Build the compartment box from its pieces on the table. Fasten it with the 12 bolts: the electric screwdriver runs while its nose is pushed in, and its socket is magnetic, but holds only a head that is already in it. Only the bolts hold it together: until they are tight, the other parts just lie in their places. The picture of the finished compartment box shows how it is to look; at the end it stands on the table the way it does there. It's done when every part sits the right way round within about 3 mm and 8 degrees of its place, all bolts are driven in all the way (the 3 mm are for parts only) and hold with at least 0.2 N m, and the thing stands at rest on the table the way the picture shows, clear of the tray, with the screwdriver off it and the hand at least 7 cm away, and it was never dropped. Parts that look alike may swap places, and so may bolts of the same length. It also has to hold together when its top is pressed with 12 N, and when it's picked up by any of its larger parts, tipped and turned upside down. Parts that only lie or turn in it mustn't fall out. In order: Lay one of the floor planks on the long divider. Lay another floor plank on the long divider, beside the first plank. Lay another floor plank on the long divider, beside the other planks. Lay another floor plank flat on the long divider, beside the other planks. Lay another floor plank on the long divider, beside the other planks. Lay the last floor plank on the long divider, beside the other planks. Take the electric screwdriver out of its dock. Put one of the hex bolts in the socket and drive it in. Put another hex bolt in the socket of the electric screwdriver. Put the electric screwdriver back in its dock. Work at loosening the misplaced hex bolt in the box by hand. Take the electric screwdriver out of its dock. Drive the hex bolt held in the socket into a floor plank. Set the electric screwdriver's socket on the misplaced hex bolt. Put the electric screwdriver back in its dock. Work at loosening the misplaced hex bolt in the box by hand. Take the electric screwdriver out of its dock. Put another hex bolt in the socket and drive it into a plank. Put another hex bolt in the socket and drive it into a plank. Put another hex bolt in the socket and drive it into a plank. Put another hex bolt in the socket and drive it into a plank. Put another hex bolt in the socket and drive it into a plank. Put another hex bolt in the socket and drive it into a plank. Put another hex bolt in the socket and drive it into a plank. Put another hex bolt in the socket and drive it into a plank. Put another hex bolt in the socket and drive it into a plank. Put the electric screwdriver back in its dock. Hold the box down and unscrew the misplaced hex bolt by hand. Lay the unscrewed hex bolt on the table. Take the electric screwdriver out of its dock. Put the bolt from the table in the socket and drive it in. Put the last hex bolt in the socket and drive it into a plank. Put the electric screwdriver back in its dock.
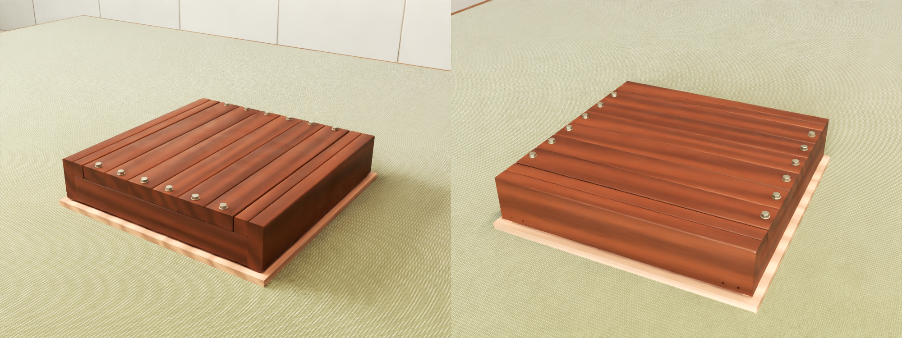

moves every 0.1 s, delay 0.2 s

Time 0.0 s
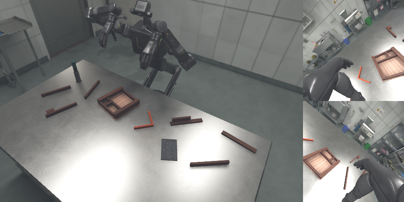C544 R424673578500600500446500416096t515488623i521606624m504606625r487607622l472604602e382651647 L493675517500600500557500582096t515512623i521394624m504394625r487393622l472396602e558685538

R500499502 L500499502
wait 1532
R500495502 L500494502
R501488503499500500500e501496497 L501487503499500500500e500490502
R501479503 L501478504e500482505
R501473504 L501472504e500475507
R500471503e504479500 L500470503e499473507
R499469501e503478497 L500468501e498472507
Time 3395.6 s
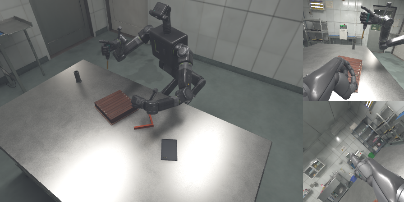C544 R428673545520500402403488480000t565595580i522549574m505547574r488545573l471549575e428736644 L476736499502568573593525474000t518460606i520448608m507455564r490457557l478458552e553731505

R522490482501487502500 L471493513516497498500
R521490483500487503500e496484492 L471493514516497498500
R522490483500487503500 L471493514516497498500
R522489482501487503500 L471493515516497499500
R522489483501487503500 L473494515516497498500
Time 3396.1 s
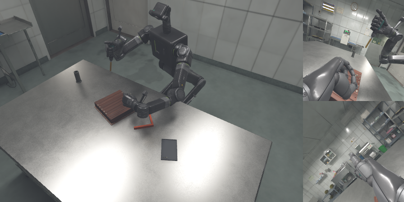C544 R441669535542501409410485458000t565595580i522549574m505547574r488545573l471549575e426729638 L461733505500544590595528486000t518460606i520448608m507455564r490457557l478458552e540733509

R521490483501487503500e493476493 L473494515516496498500
R520490483500487503500e490470497 L472493515516496498500
R518489485500488502500 L473493515516497499500
R517490487501489502500 L476494514514498499500
R515492489501490502500e498479493 L480495511512498499500t501498499
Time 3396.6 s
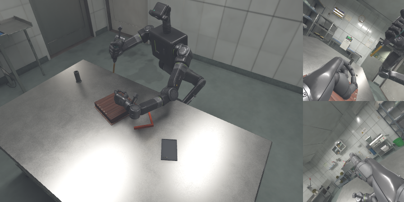C544 R453664525562504422424481438000t565595580i522549574m505547574r488545573l471549575e424718634 L445729513495516599596527500000t518460606i520448608m507455564r490457557l478458552e530737515

R512493491500492502500 L485495509509498499500
R511494493500493502500 L490496507506498499500
R509495495501494502500 L495497504
R507495496500496501500 L499497502
R504496499500498501500 L501498502500500500500
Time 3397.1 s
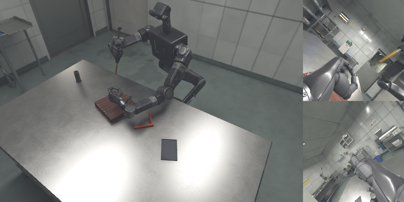C544 R460661519574506434436479426000t565595580i522549574m505547574r488545573l471549575e423709630 L435726517492497600596525509000t518460606i520448608m507455564r490457557l478458552e523739520

R502498501 L501499502
hold
hold
R500498502500500501500
hold
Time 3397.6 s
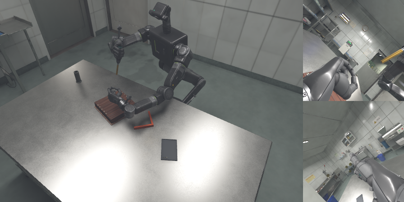C544 R462660518577507437439479424000t565595580i522549574m505547574r488545573l471549575e424707629 L435726517492496600596525509000t518460606i520448608m507455564r490457557l478458552e523739520

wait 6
Lt500498499
hold
hold
hold
hold
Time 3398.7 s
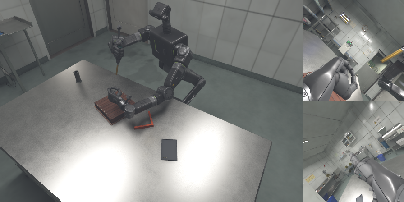C544 R462660518577508437439479424000t565595580i522549574m505547574r488545573l471549575e423707629 L435726518492496600596525509000t518460606i520448608m507455564r490457557l478458552e523739520

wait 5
R500503502500499501500
R499515501501495502500 L500496502
R497528500501492502500 L501495502
R496535500501490502500 L501495502
R497533501500491502500 L501496502
R498523501500494502500 L501495502
R499512501500497501500
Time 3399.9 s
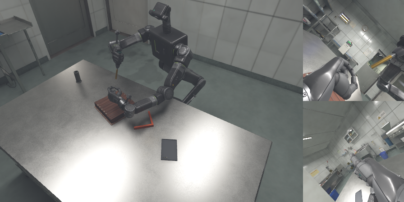C544 R461670517582510444447478418000t565595580i522549574m505547574r488545573l471549575e424711630 L435725518492496600596525509000t518460606i520448608m507455564r490457557l478458552e523739520

L501497502
hold
hold
hold
hold
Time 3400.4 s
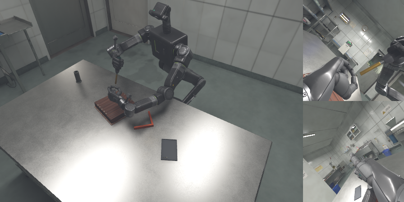C544 R460677517586510449452478415000t565595580i522549574m505547574r488545573l471549575e425717630 L435724518492496600596525509000t518460606i520448608m507455564r490457557l478458552e524739520

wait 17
L501498502
L502496502
L502495502
L502494502
L502494502e503498497
L502495502i500504497
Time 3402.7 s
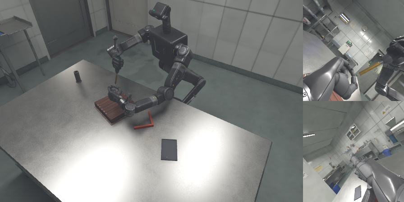C544 R460677517585510449452478415000t565595580i522549574m505547574r488545573l471549575e425717630 L436723518492496600596525509000t518460606i520448608m507455564r490457557l478458552e524739520

L502496502
hold
hold
hold
hold
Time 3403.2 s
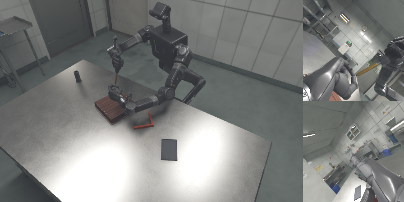C544 R460677517585510449452478415000t565595580i522549574m505547574r488545573l471549575e425717630 L436722518492496600596525509000t518461606i519448607m507455564r490457557l478458552e526739519

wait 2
L501497502
L501496502
L501496502
Rm500500497
L501497502
hold
L500499501
